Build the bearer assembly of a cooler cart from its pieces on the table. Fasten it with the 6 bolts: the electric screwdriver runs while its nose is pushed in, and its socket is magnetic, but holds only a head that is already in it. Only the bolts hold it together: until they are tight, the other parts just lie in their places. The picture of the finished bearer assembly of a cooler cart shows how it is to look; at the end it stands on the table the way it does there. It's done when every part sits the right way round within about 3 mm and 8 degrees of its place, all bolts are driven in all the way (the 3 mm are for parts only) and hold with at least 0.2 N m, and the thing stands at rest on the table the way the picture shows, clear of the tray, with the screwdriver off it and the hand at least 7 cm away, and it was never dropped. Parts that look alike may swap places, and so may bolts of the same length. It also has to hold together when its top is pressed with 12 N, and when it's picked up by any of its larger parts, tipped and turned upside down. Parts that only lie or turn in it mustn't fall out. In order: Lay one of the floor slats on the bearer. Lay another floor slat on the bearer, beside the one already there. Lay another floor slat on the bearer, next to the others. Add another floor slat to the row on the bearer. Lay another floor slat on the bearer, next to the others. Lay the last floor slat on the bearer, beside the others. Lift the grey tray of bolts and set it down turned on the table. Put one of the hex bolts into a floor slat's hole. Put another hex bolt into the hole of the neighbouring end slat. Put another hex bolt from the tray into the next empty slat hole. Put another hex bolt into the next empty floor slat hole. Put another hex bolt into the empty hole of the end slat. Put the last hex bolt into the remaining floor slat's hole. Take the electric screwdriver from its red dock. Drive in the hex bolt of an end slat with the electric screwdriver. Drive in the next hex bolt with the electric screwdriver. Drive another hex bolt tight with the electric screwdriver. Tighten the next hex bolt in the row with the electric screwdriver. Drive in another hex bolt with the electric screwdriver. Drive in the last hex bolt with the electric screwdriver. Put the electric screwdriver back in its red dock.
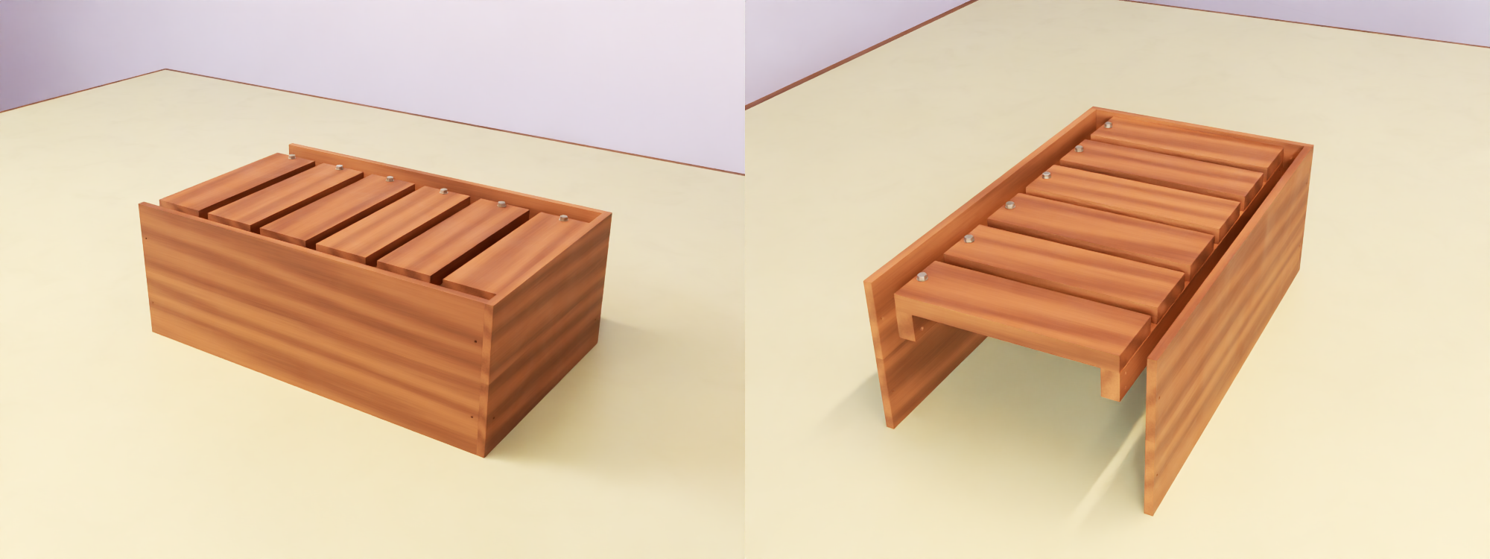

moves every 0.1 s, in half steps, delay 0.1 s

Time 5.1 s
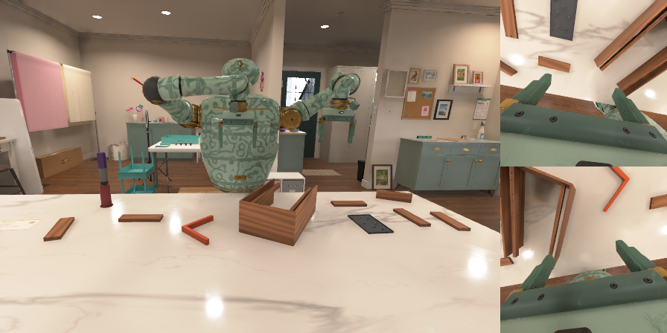C513 R492536476500600500401500490110e420487476 L587531493499600499400499490110e618470558

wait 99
R499494502 L499494502e492484503
R499482502e498470510 L499484502e482458508
R499468504e499448519 L499468504e475434510
R499456504498500499500e500436523 L500454504498500499500e472420511
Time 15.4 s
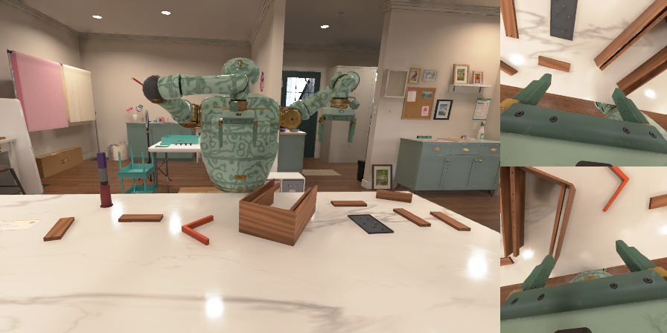C513 R492533475500600500401500490110e420481478 L587528493499600499400499490110e615462559

R499446504e500430523 L500446504e473414509
R499438502e501424526 L499440502e474410505
R500434500e503422525 L500436500e480410501
R500432500e504420523 L500430500e485406501
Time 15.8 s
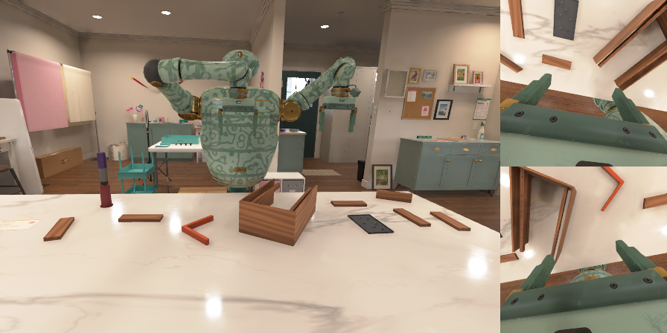C513 R492521476500600499401500490110e420465483 L587516494499600499401499490110e608445561

R500432500e503420520 L499432502e491406496
R499438502e502424516 L499436502e498410493
R500444500e502432511 L500444500e505416491
R501456498e502444505 L501456498e509424488
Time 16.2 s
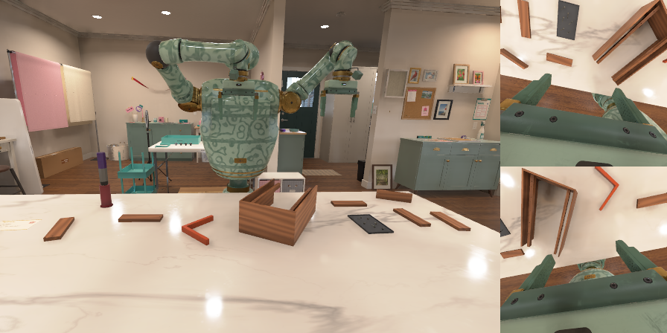C513 R492507476500600499401500490110e421450489 L587502494499600499401499490110e603430562

R501468498e502456501 L501466498500500500500e513434488
R500482500e501472496 L500482500e516452487
R498494499 Le515470489
hold
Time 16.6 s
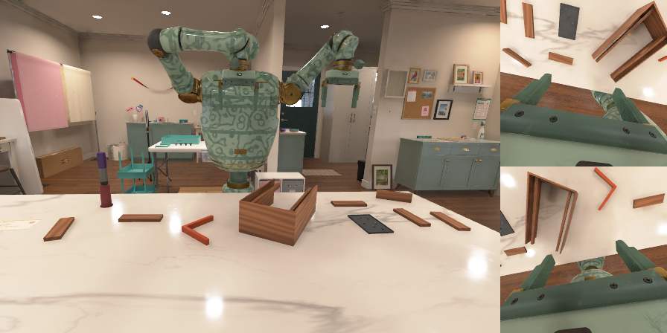C513 R493501476500600500401500490110e421443489 L587496493499600499401499490110e604421560

hold
R500500500502500501500
hold
hold
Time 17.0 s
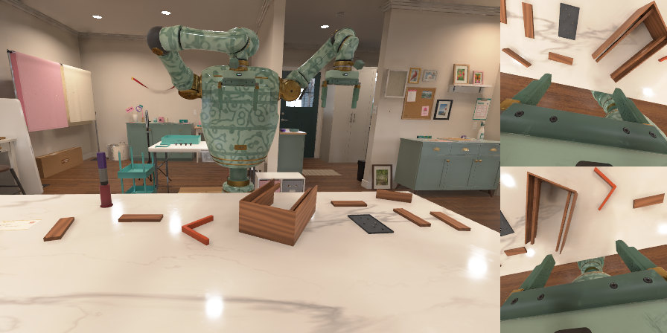C513 R492502475499600500401500490110e421443489 L587497493499600499401499490110e604421560

hold
hold
R499498502
hold
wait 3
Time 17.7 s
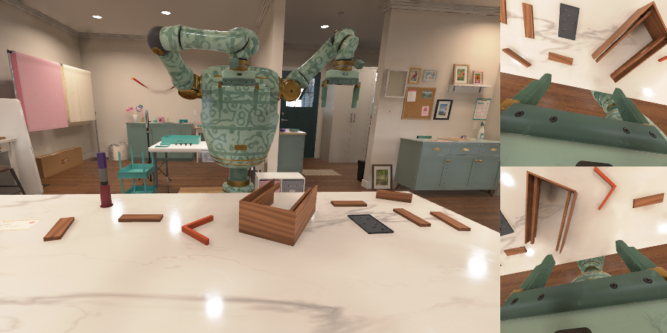C513 R492502476499600500401499490110e421443489 L587497493499600499401499490110e604421560

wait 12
L506498502500498500500
L518498509499492502500
L536502518499486502500e526520527
L552506527499478504500e541536539
L562514533498472506500e548548548
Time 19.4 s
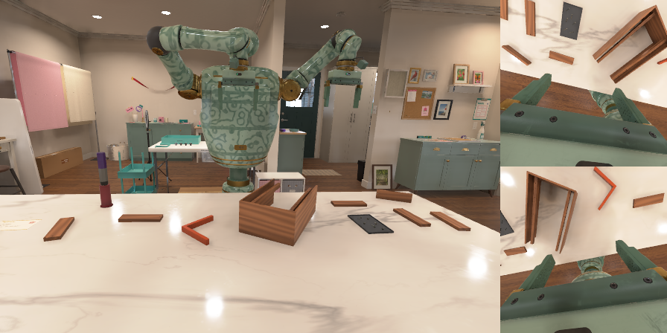C513 R492502475500600500401500490110e421443489 L592497496498600498402498482110e609425566

L565526538500470506500e550562554
L561540541502468507500e553580553
L553556540503468510500e551596545
L538570534505472510500e549610534
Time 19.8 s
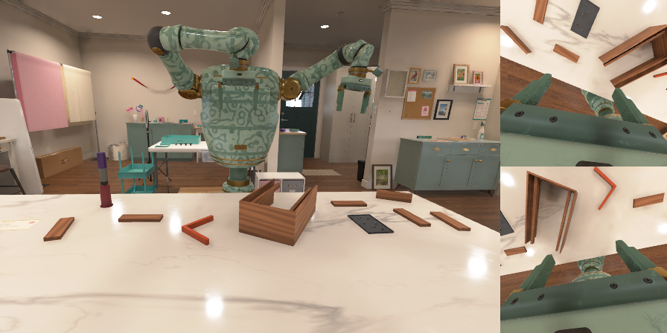C513 R492502476500600500401500490110e421443489 L605503504492600497408492461110e620442577

L519584522508476512500e544622515
L495590507509482510500e535628492
Re499506497 L474590490510488506500e524630471
L455584472507494503500
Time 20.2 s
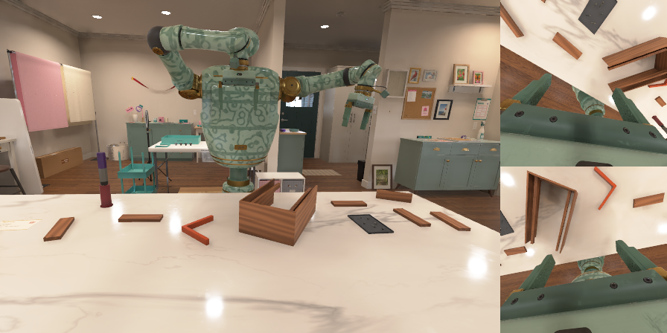C513 R493501476500600500401500490110e421443489 L607523506483599501417487445110e628468576

L441574458507502498500e501616432
L432556448502506494500
L427538440499510491500e481572411
L430528443498512489500
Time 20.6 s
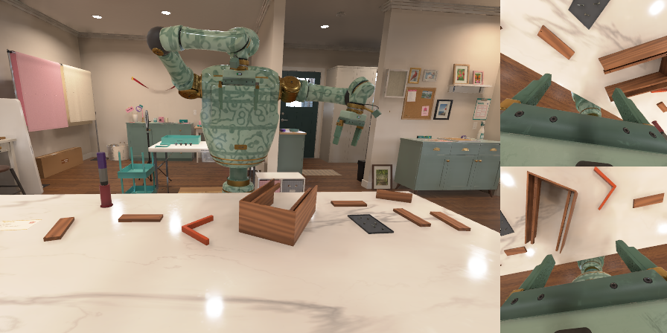C513 R493502476499600500401499490110e421444489 L593537496486599505415491448110e626490560

L434514442495512485500e473536419
L442506452492510486500
L453498460492508488500
L466496472493506491500
